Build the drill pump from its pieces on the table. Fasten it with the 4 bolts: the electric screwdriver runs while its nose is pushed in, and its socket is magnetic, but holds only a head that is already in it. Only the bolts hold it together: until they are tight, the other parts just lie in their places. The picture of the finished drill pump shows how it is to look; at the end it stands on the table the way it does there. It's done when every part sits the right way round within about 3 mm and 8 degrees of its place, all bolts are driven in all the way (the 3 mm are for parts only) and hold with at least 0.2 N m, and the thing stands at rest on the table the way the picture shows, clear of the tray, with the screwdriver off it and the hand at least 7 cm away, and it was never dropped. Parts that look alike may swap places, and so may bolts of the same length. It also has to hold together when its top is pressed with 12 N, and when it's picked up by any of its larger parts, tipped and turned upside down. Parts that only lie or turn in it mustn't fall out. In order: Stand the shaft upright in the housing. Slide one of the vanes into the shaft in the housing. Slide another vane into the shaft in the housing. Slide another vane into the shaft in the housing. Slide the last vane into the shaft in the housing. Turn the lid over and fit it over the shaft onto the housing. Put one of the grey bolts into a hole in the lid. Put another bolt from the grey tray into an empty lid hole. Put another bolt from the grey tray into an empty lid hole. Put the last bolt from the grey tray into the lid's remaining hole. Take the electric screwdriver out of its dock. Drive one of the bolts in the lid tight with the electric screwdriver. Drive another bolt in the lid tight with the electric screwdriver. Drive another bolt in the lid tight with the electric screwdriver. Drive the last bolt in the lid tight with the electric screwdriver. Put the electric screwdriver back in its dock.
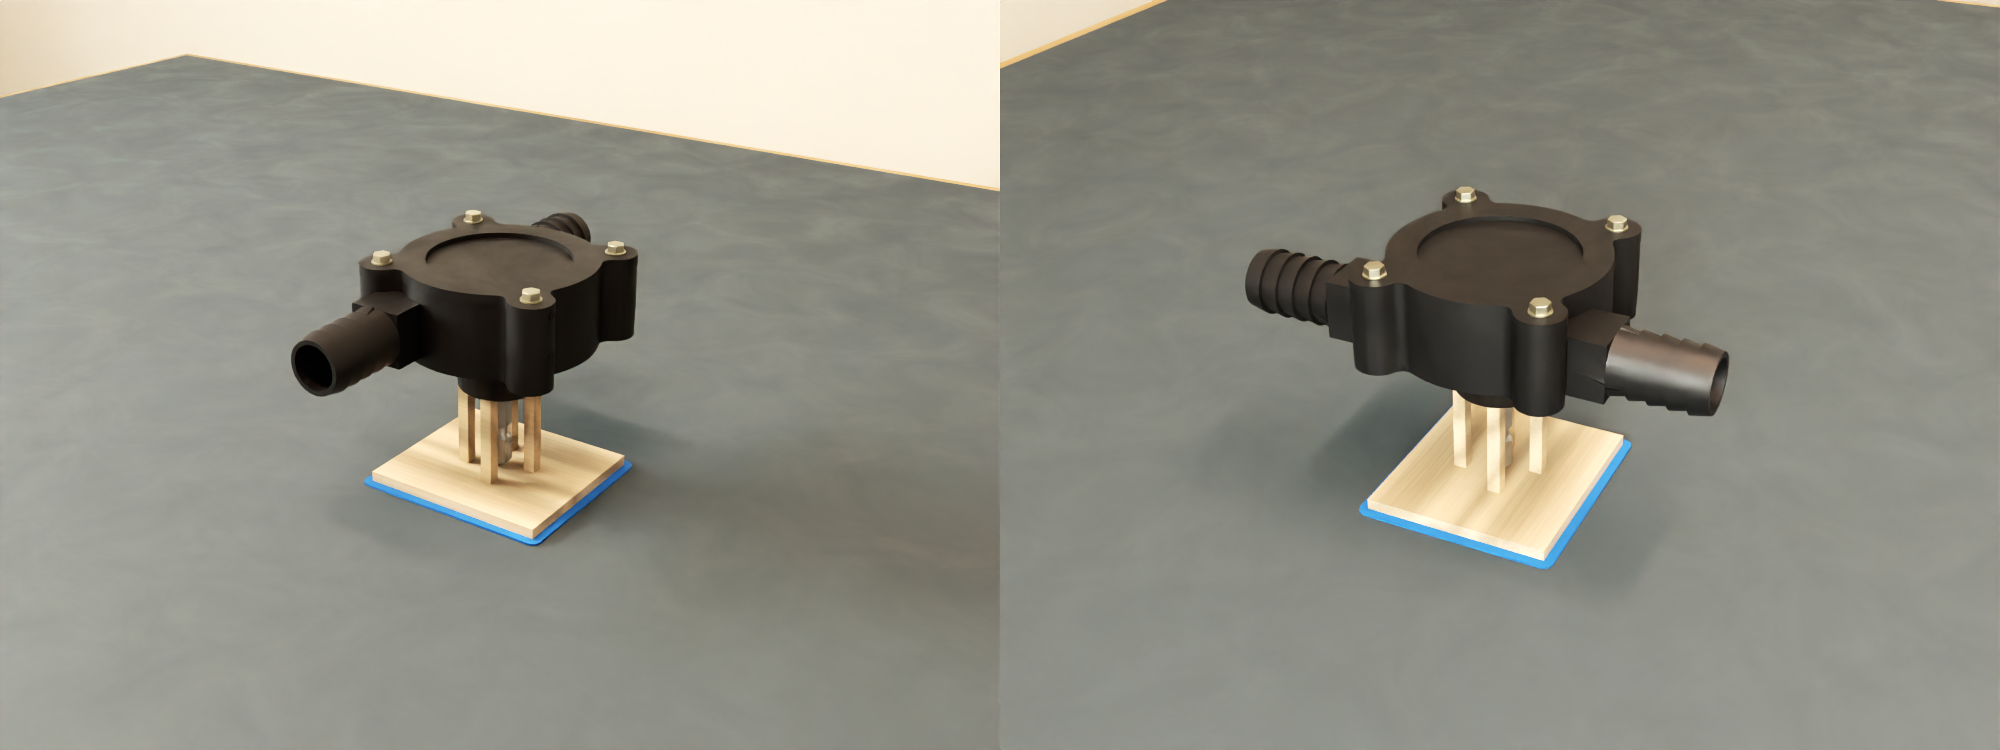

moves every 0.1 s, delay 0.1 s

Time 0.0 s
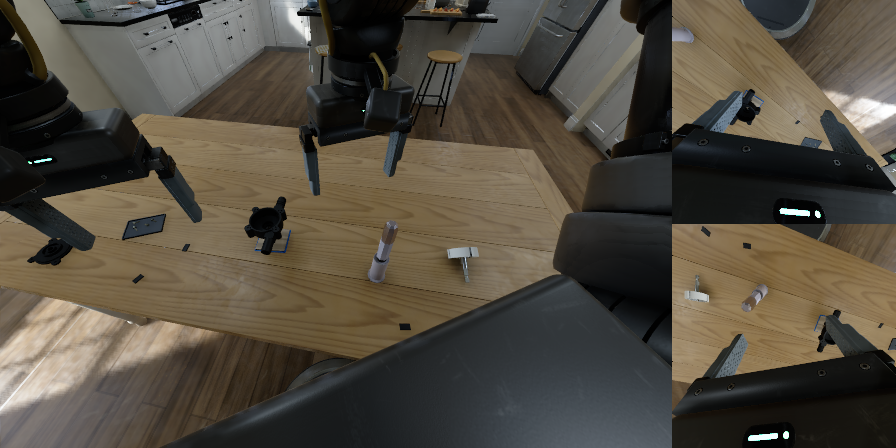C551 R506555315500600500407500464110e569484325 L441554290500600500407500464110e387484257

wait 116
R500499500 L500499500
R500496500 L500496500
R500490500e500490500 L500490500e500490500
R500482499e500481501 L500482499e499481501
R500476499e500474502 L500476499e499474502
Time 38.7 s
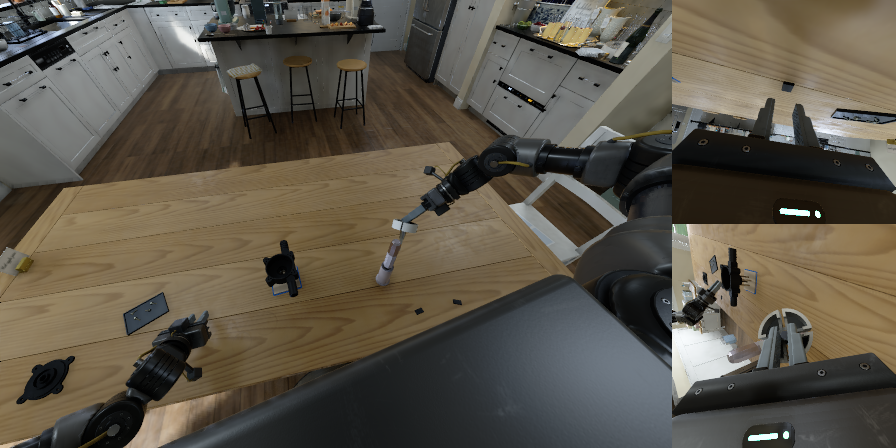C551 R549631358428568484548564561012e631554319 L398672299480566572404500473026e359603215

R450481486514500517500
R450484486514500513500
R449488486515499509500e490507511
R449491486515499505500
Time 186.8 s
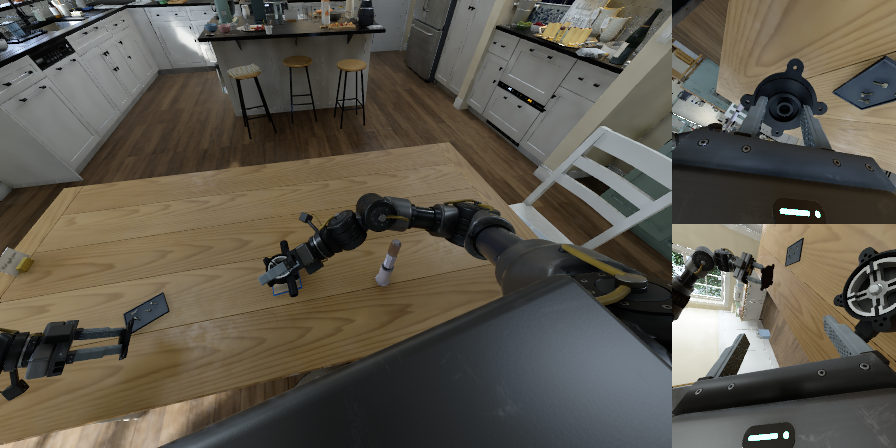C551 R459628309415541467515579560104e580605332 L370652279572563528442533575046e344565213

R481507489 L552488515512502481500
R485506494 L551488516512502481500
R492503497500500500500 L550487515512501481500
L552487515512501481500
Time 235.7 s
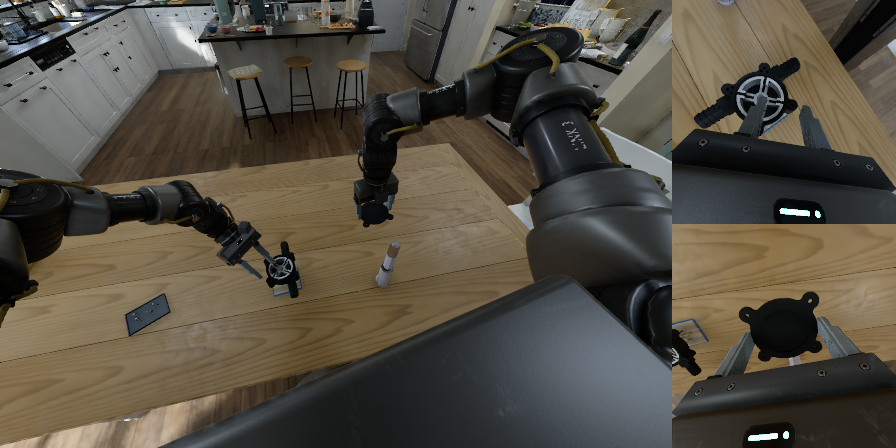C551 R528629364508600504595491531088e575532349 L449649325559574468452500412046e393554294

L500500499
hold
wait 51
R498500499 L498499499499499501470
R495501497 L494499498497496503500
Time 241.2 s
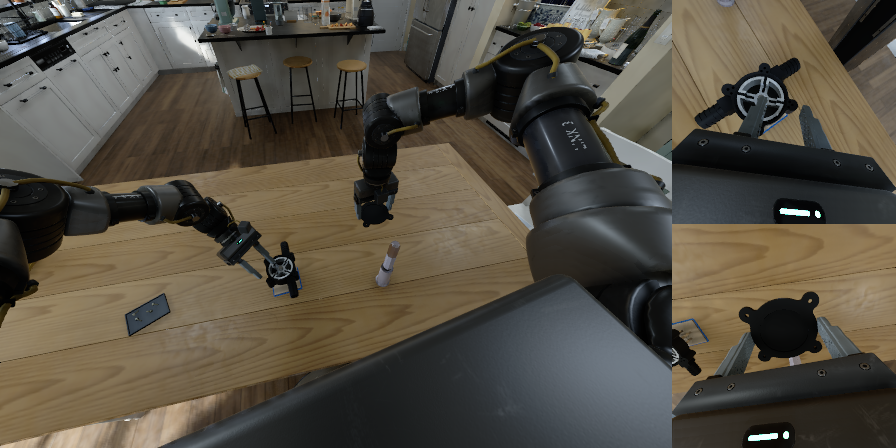C551 R528629364508600503595491531088e575532349 L449649325559574468452500412046e393554294

R488502494 L486498495494491507500
R480503491 L477496492491484511500
R470505487 L466494488488477516500
R462506483 L458494485485470520500
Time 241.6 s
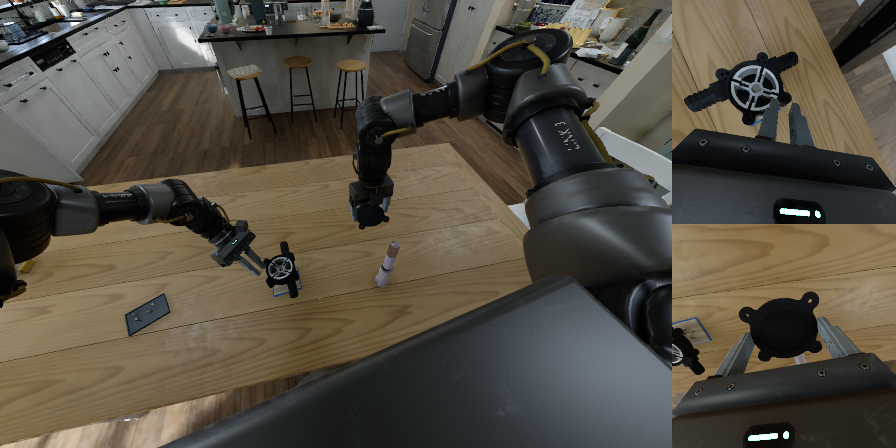C551 R524629362508600503595491531088e571532350 L443648323556577469464489407016e389552292

R456507480e457504502 L452495483484465522500
R453507478 L449497482484462522500
R452508478 L448499482485460522500
R451508478 L449501482486459521500
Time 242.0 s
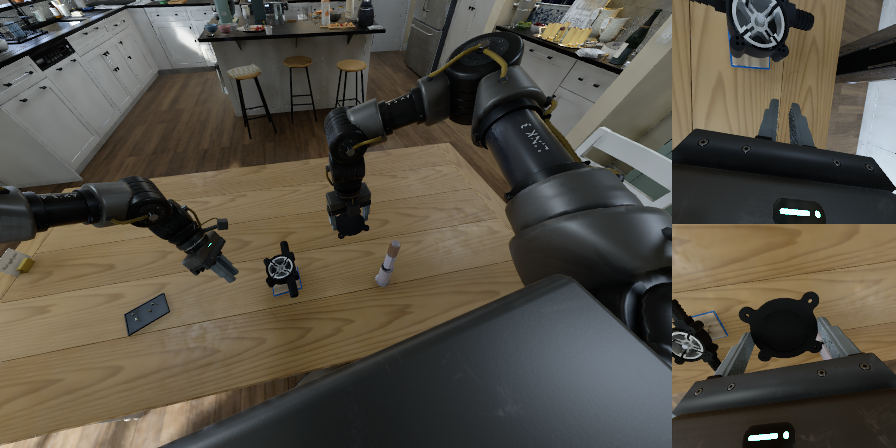C551 R507632354508600504595491531088e555534351 L425645316546585475515465408016e376546283

R452509479 L450505481488458520500
R452509479 L450509482490457520500
R452509479 L450513482491457519500
R452508477e451508485 L449516481492456517500
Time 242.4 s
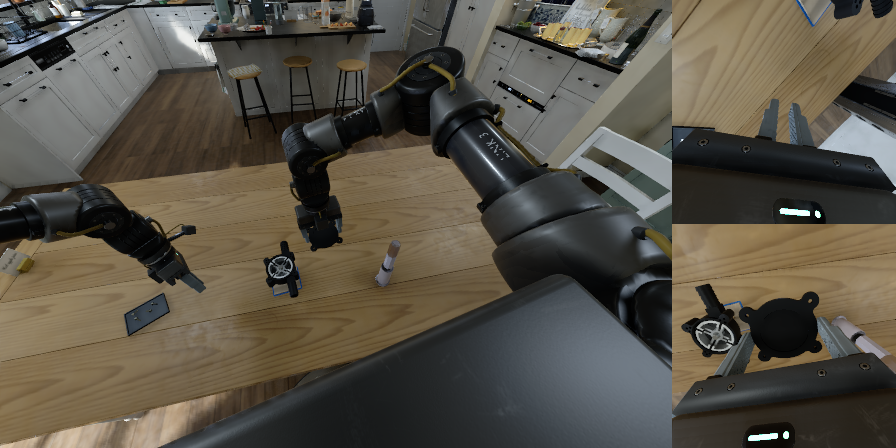C551 R488635346508600503595491531088e535538348 L405647309532593483572464441016e365545272

R453508478500500500500 L449520481494455516500
R454507478 L448523482497454516500
R459507480 L450526481498455515500
R466505484 L450526482500455514500e486515473
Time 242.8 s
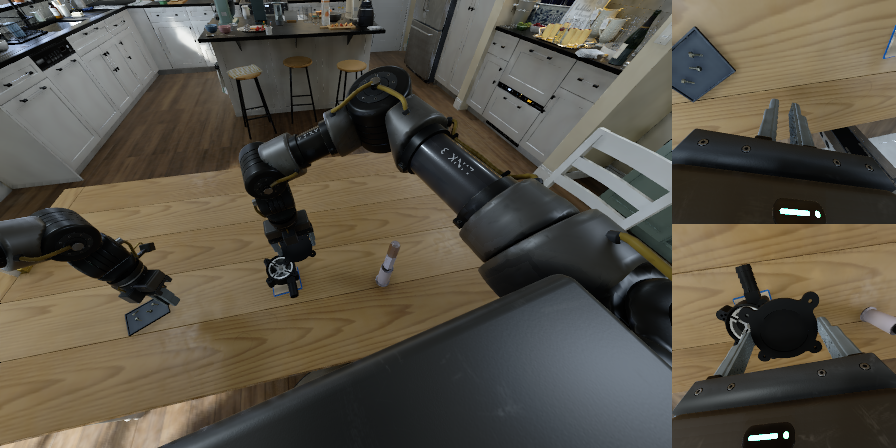C551 R469639337509600503595491531088e516543341 L384655301519598490598481500016e357551260

R476508490 L456525484501459512500
R485513494 L463522487502465510500
R493517496 L473518490502474508500
R497514499 L482510495502483505500
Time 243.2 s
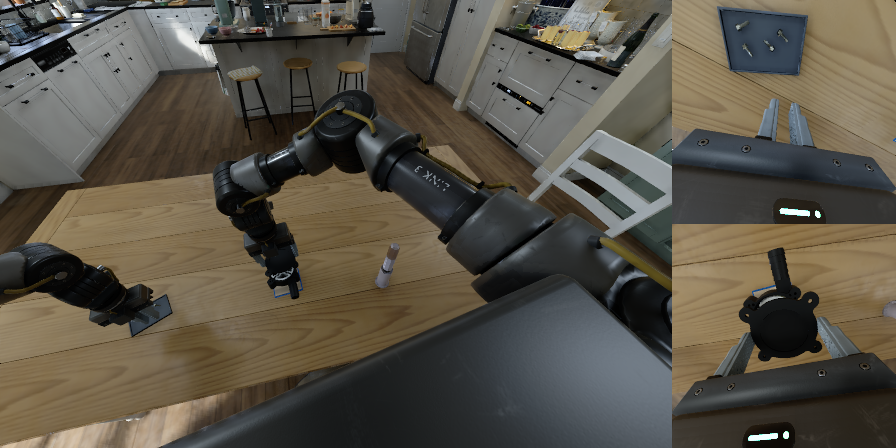C551 R458646332509600503595491531088e505549335 L366668294505600497584497554016e352560250

R500510500 L490505497501491503500
R501505500 L496502499501496501500
hold
hold
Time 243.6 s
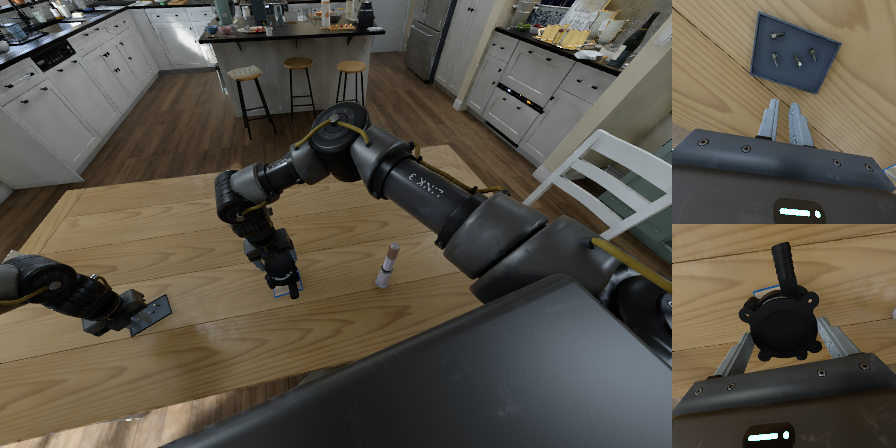C551 R457650331508600503595491531088e504552334 L361671292501600499574500568016e351562247

hold
hold
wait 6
R500502500
R499504500
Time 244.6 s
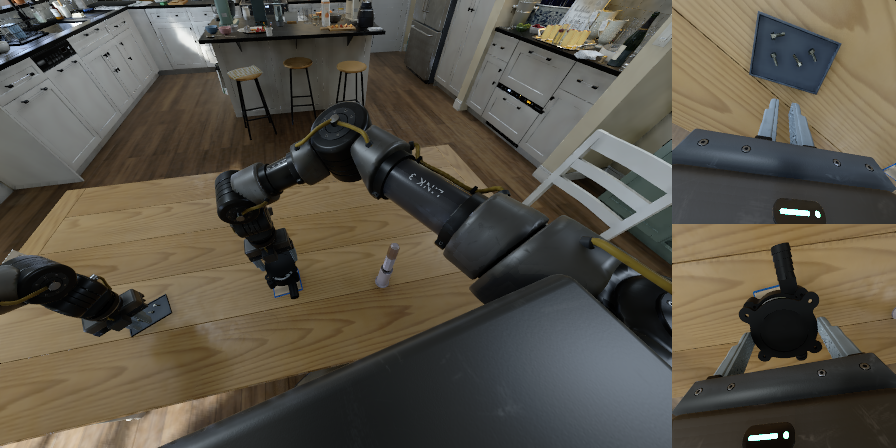C551 R457650331508600503595491531088e504552334 L361671292501600500574500568016e351562247

R499505499
R499505499
R500505500
R500505500
